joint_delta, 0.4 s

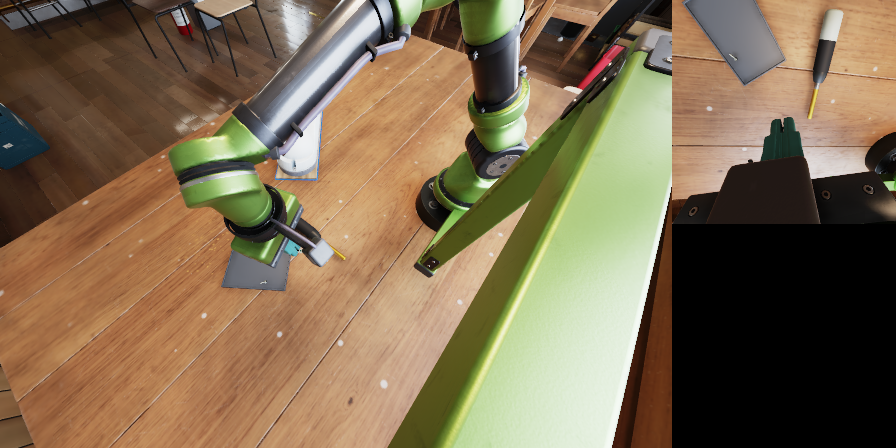R joints -40 30 37 89 -47 90 37, 180 387 162, 0 -14 -99, 31 -94 13, 2. Camera 21 451 527, 30 -36 -88, -77 -64 0

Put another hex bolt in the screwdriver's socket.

R554463566580510448234498
